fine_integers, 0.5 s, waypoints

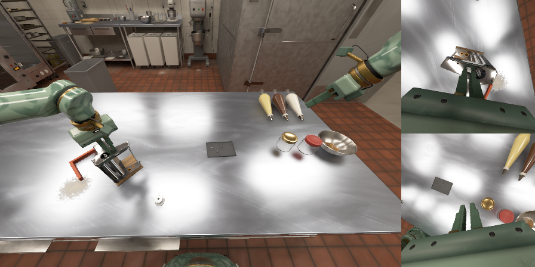R 566 -392 310, 34 32 -88, 61 -79 -5, 10. L 465 337 180, 0 1 -100, -76 65 1, 7. Base. Head 0 46. Camera 162 0 576, 69 0 -72, 0 -100 0
56613,-39162,30957,-27184,-9037,-6485,1026,46478,33704,18007,-13111,28539,104,697,0,0,0,-5,8070

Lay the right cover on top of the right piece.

56509,-39135,31035,-27183,-9037,-6489,1026,46478,33704,18807,-13111,28555,2,47,0,-40,-1,-18,8077
